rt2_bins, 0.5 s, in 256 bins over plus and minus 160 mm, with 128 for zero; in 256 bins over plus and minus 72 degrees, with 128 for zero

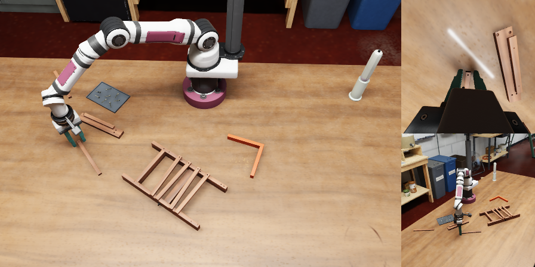R 253 -443 13, 1 0 -100, -64 77 0, 26. Camera 903 62 1084, -55 -5 -84, -6 100 -3

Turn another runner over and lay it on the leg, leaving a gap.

0 135 133 147 125 131 128 172
